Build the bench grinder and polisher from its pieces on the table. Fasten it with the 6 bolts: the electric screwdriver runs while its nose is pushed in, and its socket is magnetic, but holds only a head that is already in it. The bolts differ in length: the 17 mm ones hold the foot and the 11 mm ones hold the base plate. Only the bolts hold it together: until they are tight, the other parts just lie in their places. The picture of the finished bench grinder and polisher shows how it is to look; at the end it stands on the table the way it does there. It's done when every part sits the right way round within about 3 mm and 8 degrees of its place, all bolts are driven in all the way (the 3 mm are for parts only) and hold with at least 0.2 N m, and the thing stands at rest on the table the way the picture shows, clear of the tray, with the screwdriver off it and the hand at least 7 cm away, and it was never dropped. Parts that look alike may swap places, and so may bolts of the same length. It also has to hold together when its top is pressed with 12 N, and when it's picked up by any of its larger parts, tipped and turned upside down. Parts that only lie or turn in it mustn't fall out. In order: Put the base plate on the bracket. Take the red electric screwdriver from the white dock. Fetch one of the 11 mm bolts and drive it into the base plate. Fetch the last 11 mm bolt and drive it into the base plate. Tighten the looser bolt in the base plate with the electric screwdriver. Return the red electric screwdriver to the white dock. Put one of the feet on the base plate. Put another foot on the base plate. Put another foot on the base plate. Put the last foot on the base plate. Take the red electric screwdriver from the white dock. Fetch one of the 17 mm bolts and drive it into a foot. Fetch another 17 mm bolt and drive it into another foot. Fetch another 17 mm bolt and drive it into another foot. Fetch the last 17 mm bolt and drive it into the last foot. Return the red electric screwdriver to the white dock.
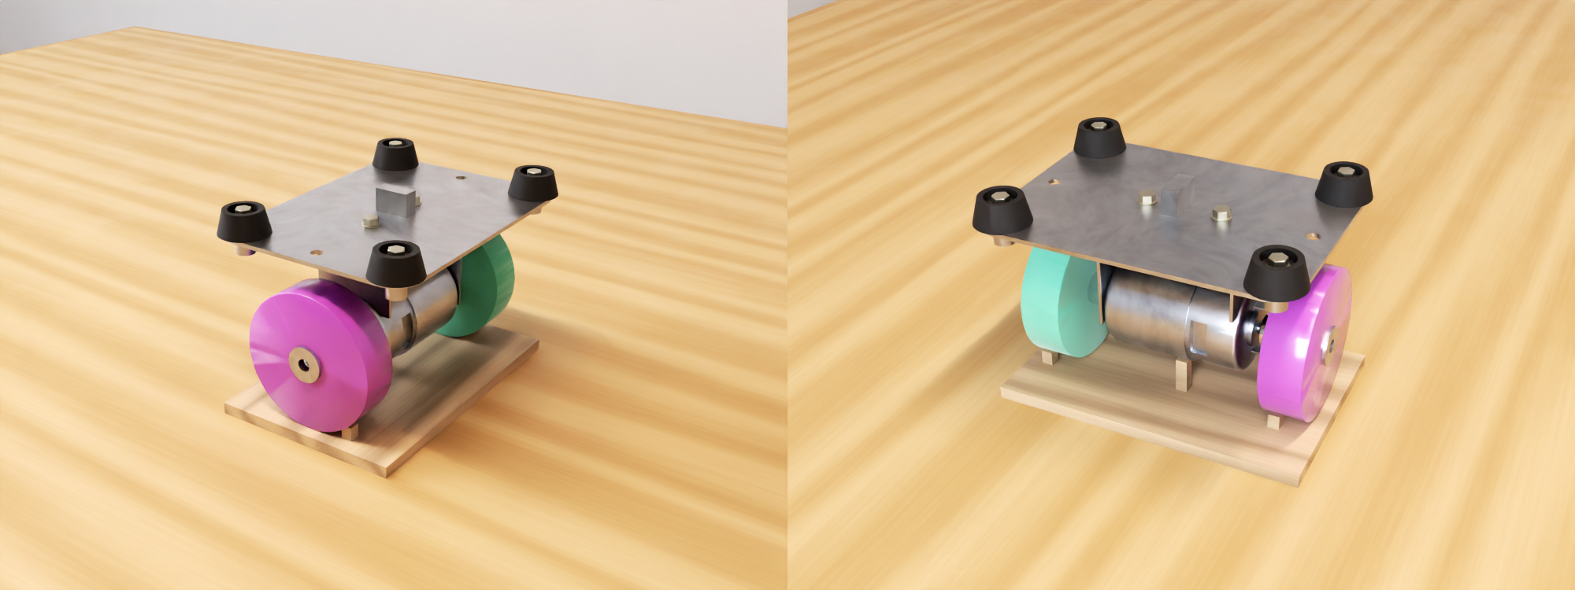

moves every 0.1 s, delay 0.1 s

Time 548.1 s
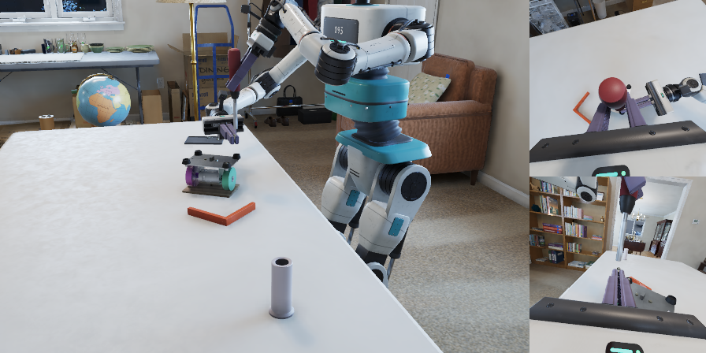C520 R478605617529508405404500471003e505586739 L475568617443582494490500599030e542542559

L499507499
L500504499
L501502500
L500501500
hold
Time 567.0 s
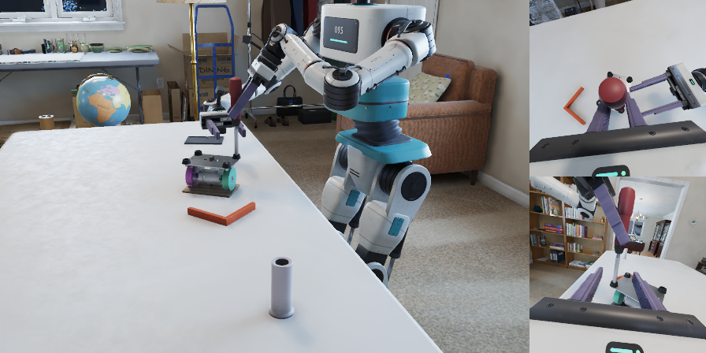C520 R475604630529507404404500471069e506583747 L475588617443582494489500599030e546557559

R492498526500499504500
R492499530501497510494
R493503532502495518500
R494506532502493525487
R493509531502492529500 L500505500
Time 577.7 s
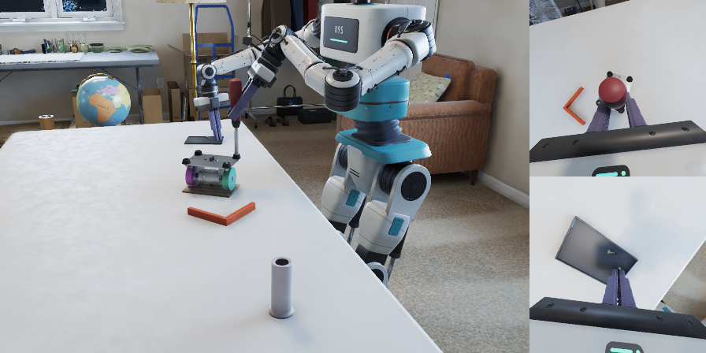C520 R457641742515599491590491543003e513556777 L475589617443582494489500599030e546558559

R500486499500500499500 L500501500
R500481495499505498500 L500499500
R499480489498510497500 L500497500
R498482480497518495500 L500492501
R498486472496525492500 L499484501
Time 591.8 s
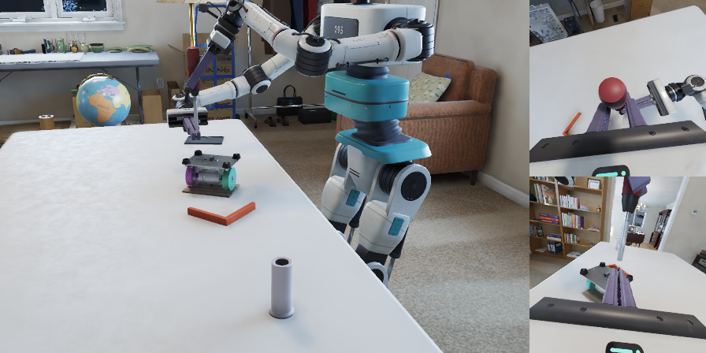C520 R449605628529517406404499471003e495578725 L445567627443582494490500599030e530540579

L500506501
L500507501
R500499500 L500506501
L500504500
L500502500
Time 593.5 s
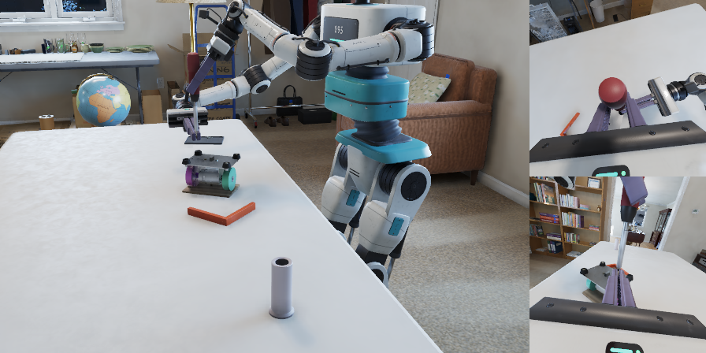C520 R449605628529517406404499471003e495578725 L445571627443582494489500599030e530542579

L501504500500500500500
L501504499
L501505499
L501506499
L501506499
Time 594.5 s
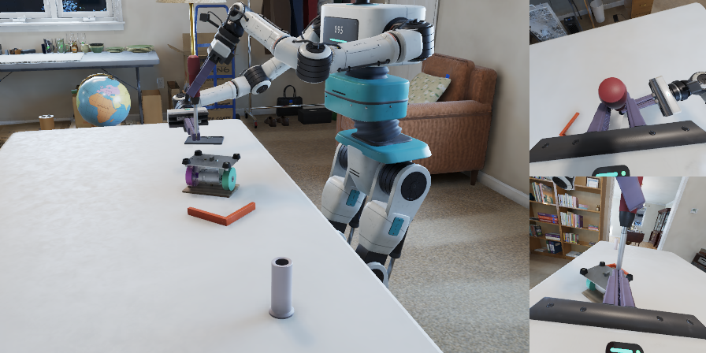C520 R448605628528517406404500471001e496579725 L445573627442582494489500599029e531543579

L501500501
L501497500
L500497500
L500499501
hold
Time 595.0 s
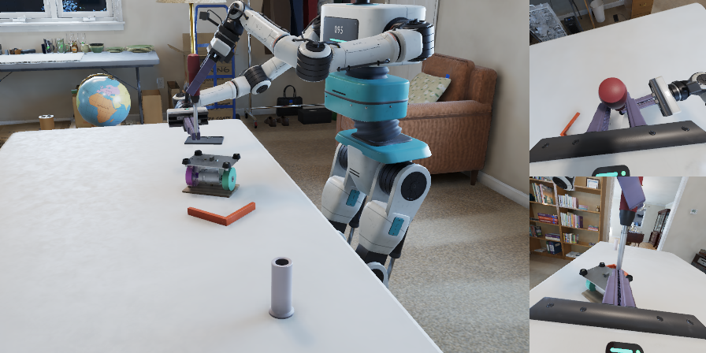C520 R448605627528517405404500471002e495579725 L445572627443582494489500599030e531543579

R500500501500499500505
hold
R501500500
hold
hold
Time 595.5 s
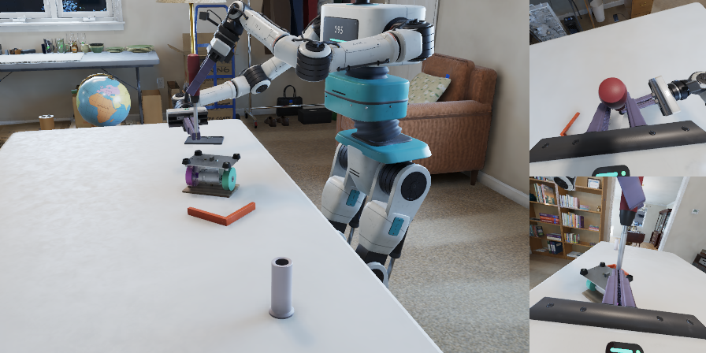C520 R449605628529517406404499471002e495578725 L445572627443582494489500599030e531543579

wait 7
R500500500500500500514
R500500500500500500511
hold
hold
R500500502500500500519
R498499506
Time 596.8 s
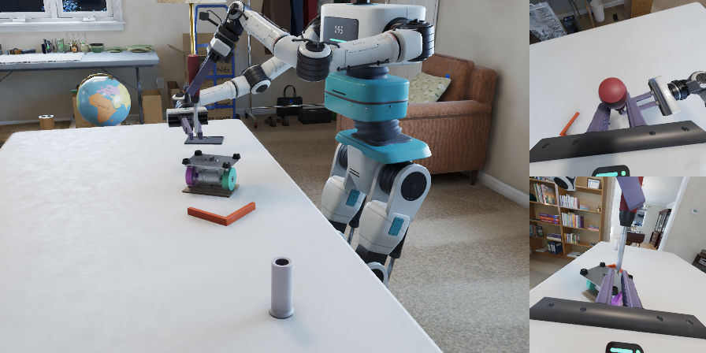C520 R448605628529517406404499471016e495578725 L445572627443582494490500599030e531543579

R497498511500500500540
R496497515500501500540
R495497517500500500540e498496512 L501500500
R495497517500500500526 L501504500
R496498513 L501508500
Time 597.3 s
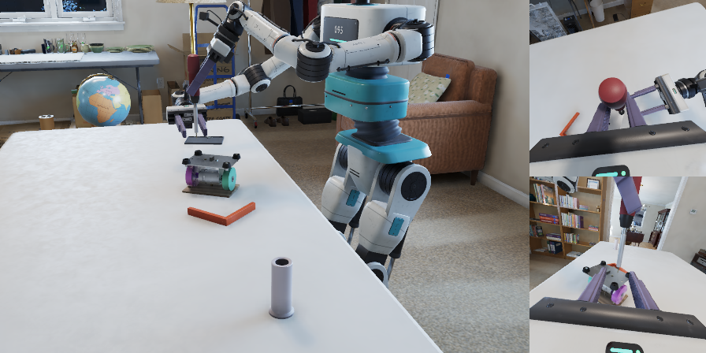C520 R447604634528517406404499471053e495577729 L445573627443582494490500599030e531543579

R498498508 L501511500
R499499504 L501513500
L501513500
L501510501
L501506500
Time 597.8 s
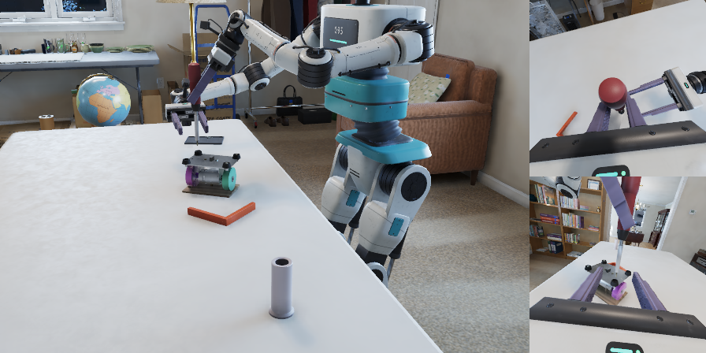C520 R446603638528517406404499471069e495577731 L445578627443582494489500599030e532547578

R500499500 L501503499
hold
hold
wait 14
L501500500
L502501500
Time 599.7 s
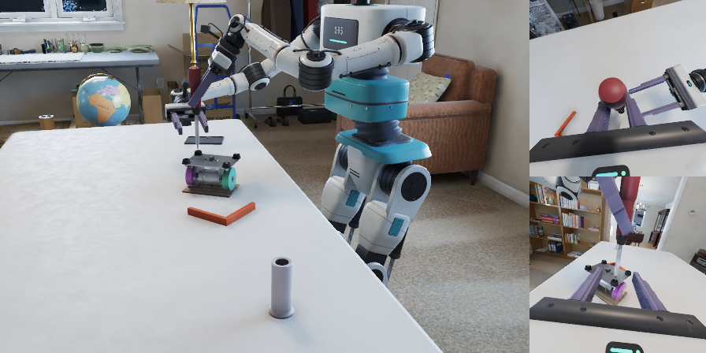C520 R445603638528517406404500471069e495577731 L445581627443582494489500599030e532548578

L502502499
L501502499
L500501500
L500501501
L500501501
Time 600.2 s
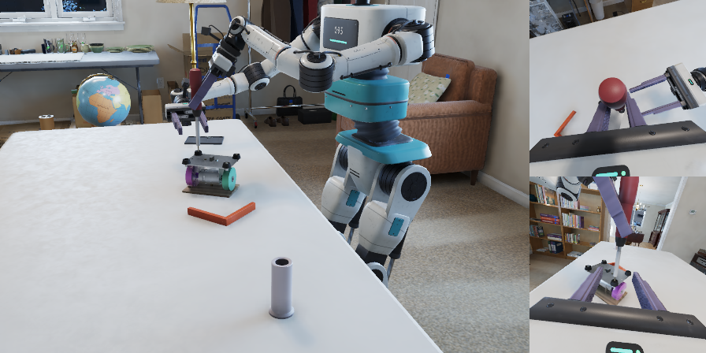C520 R445603638528517406404500471069e495577731 L446583626443582494489500599030e532549577

L500502500
hold
L501501500
L501501501
L500501501
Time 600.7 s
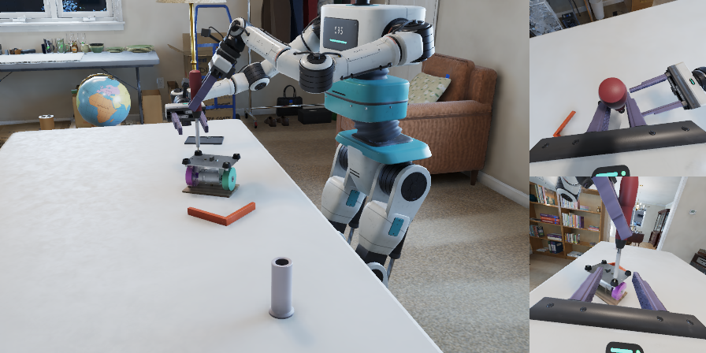C520 R445603638528517406404500471069e495577731 L446584626443582494489500599030e532550578

L500501501
L500501500
L500501500
L500501500
L501502500
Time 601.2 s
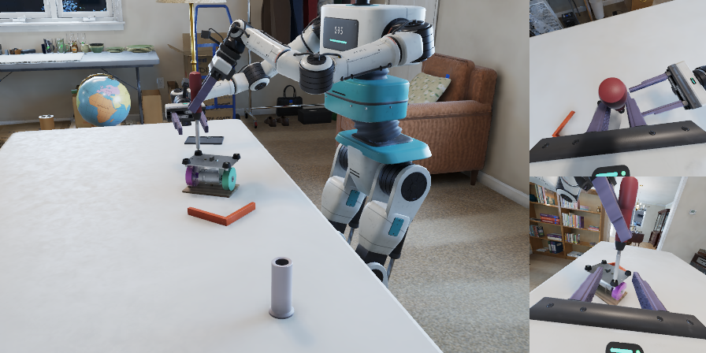C520 R445603638528517406404500471069e495577731 L446585627443582494489500599030e533551578

hold
L500501500
L500501500
L500499500
L501498500
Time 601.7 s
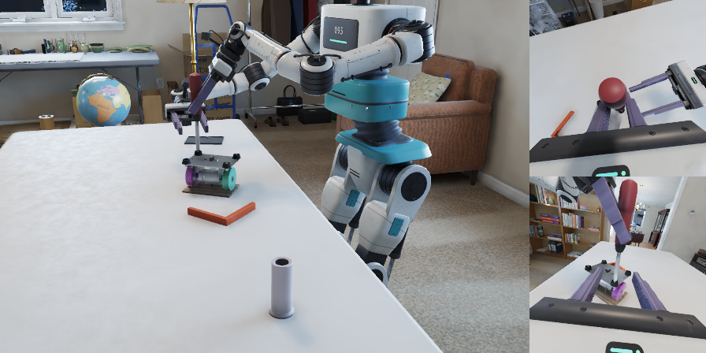C520 R445603638528517406404499471069e495577731 L446586627443582494490500599030e533551578

hold
hold
hold
hold
hold
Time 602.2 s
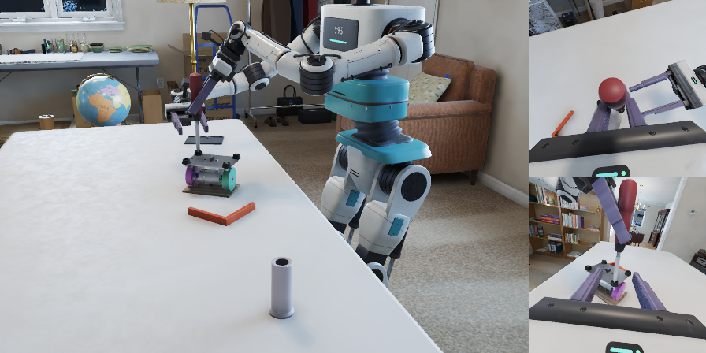C520 R445603638528517406404500471069e495577731 L446586627443582494489500599030e533551578

L500499500
L500500501
hold
hold
hold
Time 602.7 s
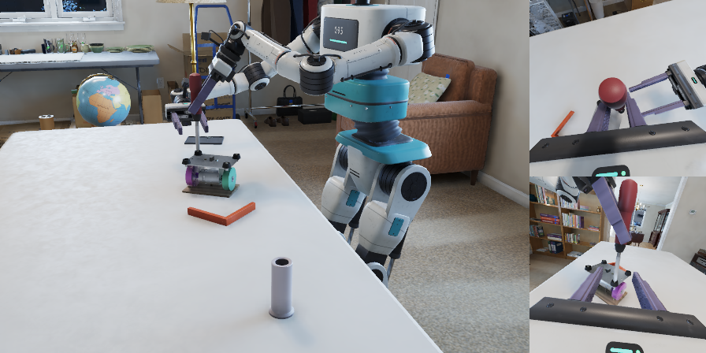C520 R445603638528517406404499471069e495577731 L446586627443582494489500599030e533551578

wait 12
L500500500
L499500499
hold
hold
hold
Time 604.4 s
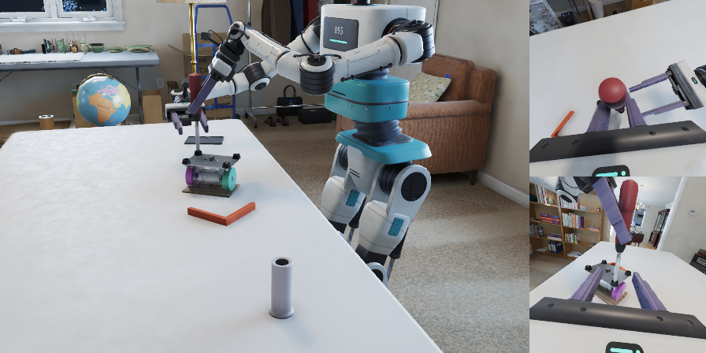C520 R446603638528517406404499471069e495577731 L445586627443582494489500599030e533551578

L501500500
hold
hold
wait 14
L499500499
hold
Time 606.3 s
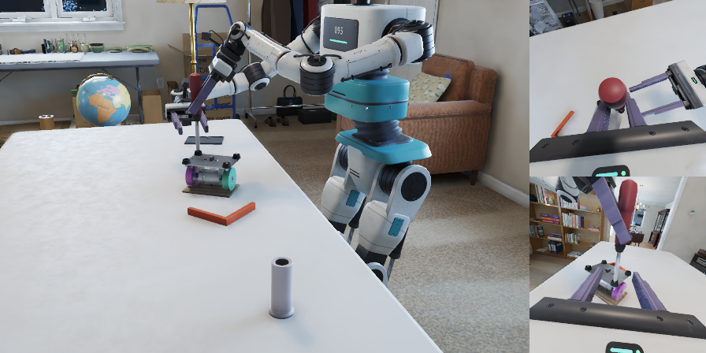C520 R446603638528517406404499471069e495577731 L446586627443582494489500599030e533551578

L499500498
L499500499
hold
L500500500
hold
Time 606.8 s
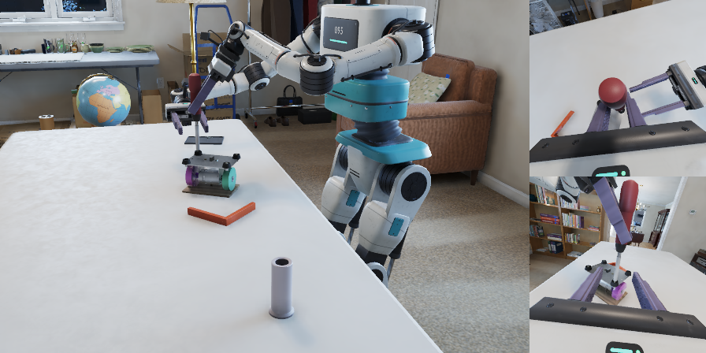C520 R446603638528517406404499471069e495577731 L445586626443582495489499599030e533551578

hold
hold
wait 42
L500502500
L501503500
L501504500
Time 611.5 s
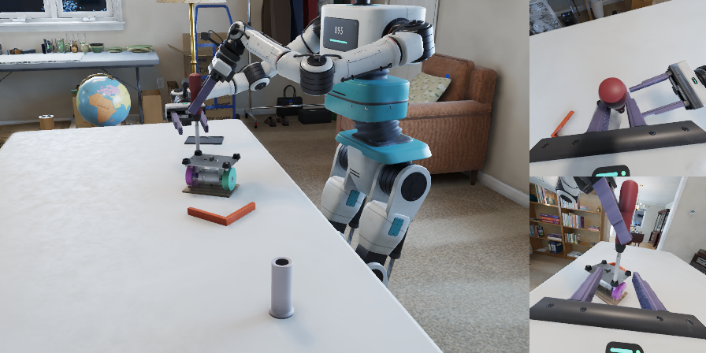C520 R446603638528517406404499471069e495577731 L445586627443582494489499599030e533551578

L500504500
L500504500
L500504500
hold
L500504500
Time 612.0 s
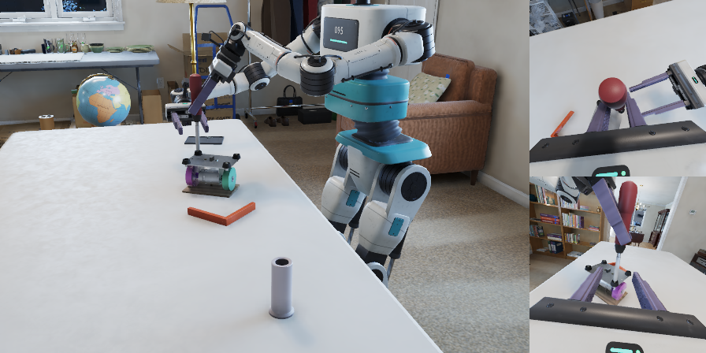C520 R446603638528517406404499471069e495577731 L446587627443582494489500599030e533552578

hold
hold
Le501514506
L500504500
L500505500
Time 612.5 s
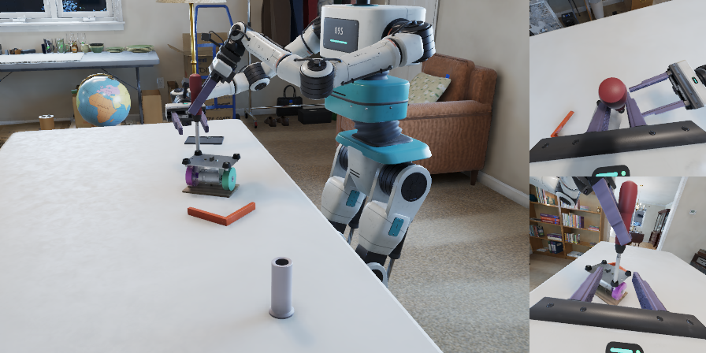C520 R446603638528517406404499471069e495577731 L446587627443582494489500599030e533554579

L500504499
hold
L500505500
R499500502 L500505500
R497499509
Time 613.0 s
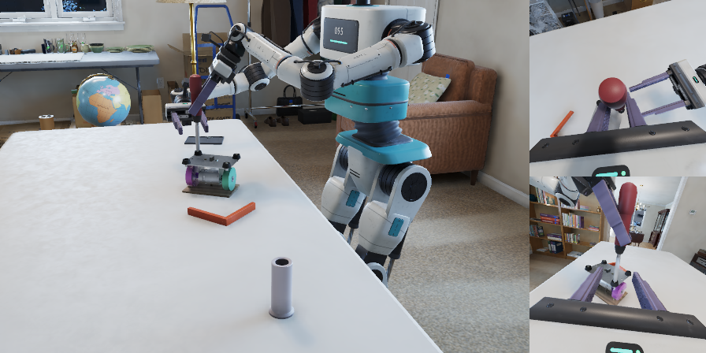C520 R446603638528517406404499471069e495577732 L446587627443582494489500599030e533555579

R494497518500500501497 L500505499
R493497526501499503507
R493501533504497507490 L500505500
R496506540507495513500 L500505500
R500511545509493519488
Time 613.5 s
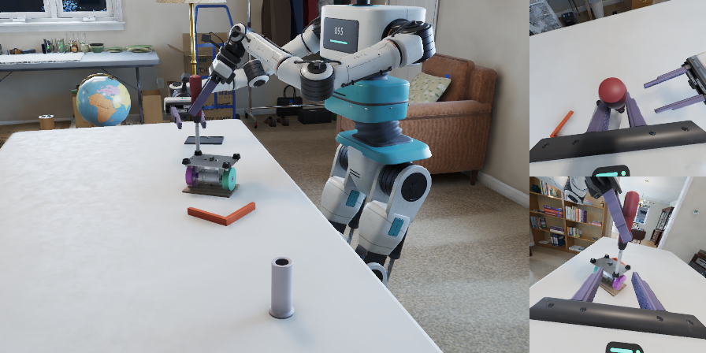C520 R443602652529523407405493468066e494574736 L446587627443582494489500599030e533555579

R503516548511491523500e505485534 L500505500
R503518550513490525481
R501518551513489526500 L500506499
R501518551513488525493
R501516551513486523500
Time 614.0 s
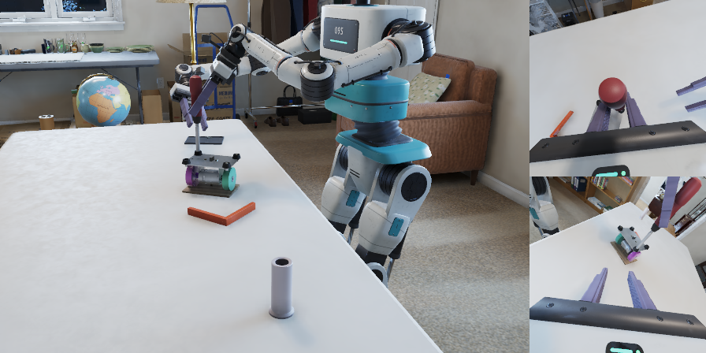C520 R445610676526553420421464450047e498567755 L446588627443582494489500599030e533556579

R502515552514484521494
R502516553515482520500 L500505500
R501516553515482519493
R500514554515481518500 L500506500
R500513555515480517494
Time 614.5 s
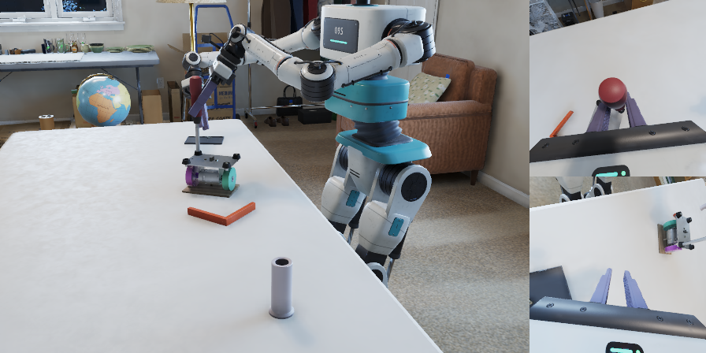C520 R446620708518584449463458417028e504559768 L446588627442582494489500599030e533556579

R501515554516479515500
R502516553517479513493
R501515553518478511500
R500515550517479510500 L500505499
R499514543514482509500 L500506499
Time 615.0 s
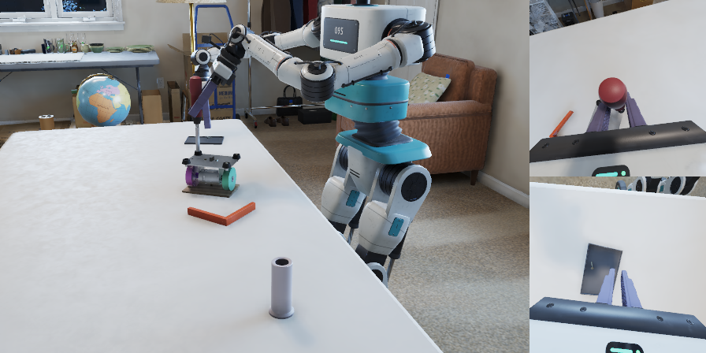C520 R448628738508598484509483402015e511552777 L446588627442582494489500599030e533556579

R500515533511486507500
R499516520507492504500 L500505500
R499515510503496502503
R499510503e499499499
R499505500501500500500 L500506499
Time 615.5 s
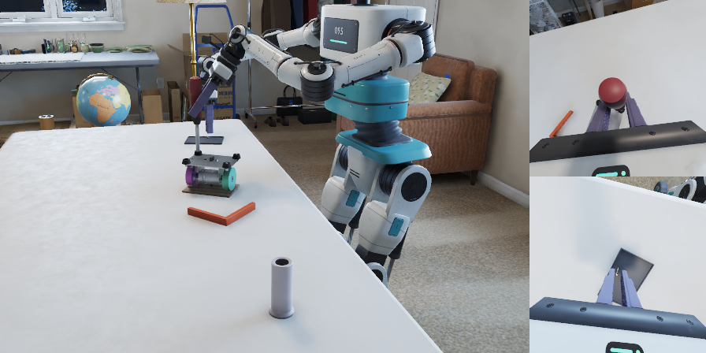C520 R448636751500600499529499404016e515550781 L446588627443582494489500599030e533556579

R499502499501500500495
R500501500500500500500
R500500500 L500505500
R500500499500500500505
hold
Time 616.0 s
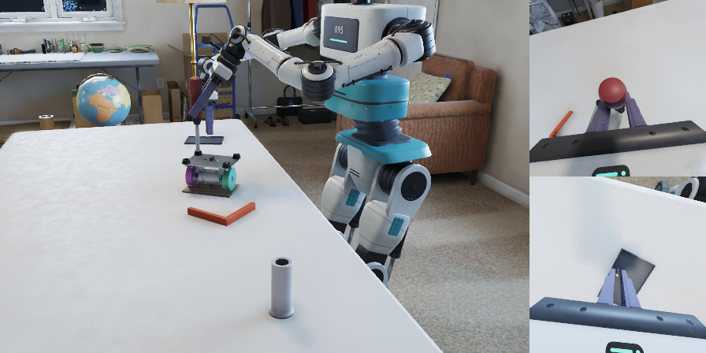C520 R448637751500600499529499404012e514550780 L446589627442582494489500599030e534556579

hold
R499500500
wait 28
R500501500
R500503500
R500505500500501500500
R499506500
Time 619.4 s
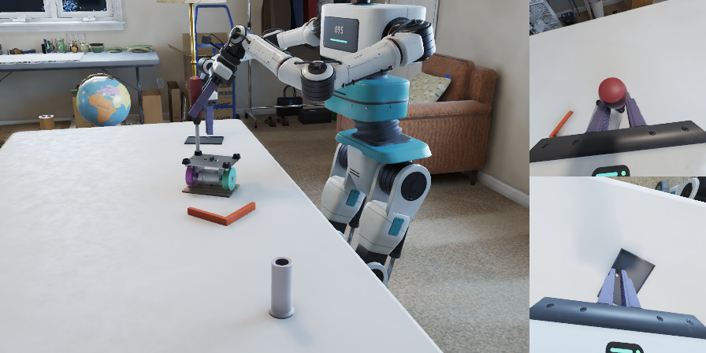C520 R448637751500600499529499404013e514550780 L446589627442582494489500599030e534556579

R499507500
R500507499
R500505499
R500503499
hold
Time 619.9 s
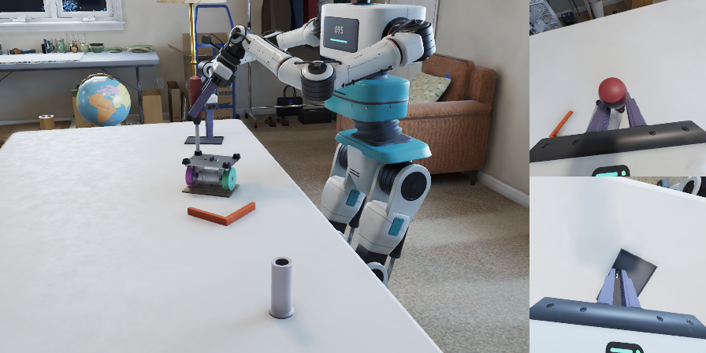C520 R448640751500600499528499404013e514551780 L446589627442582494489500599030e534556579

hold
R499501500500500500497
R499501500500500500496
R500501500500500500508
R500501499500500500497
hold
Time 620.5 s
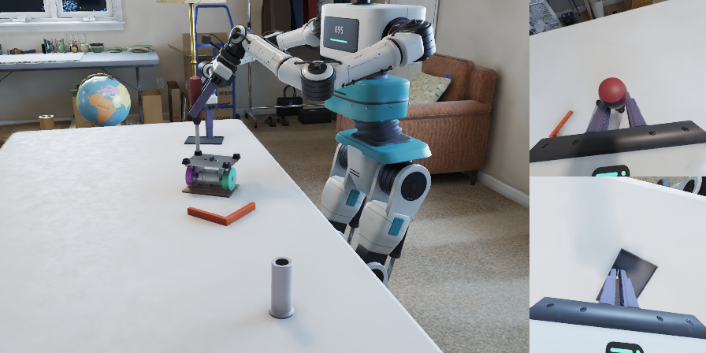C520 R448641750500600499528500404008e514552779 L446589627442582494489500599030e534556579

hold
R500501500500500500497
hold
hold
hold
hold
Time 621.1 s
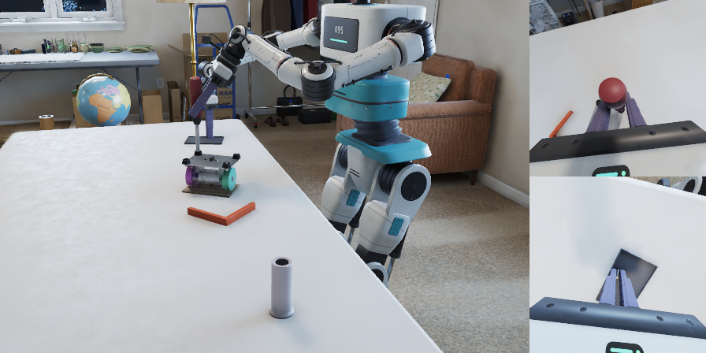C520 R448641750500600500528500404008e514552780 L446589627442582494489500599030e534556579

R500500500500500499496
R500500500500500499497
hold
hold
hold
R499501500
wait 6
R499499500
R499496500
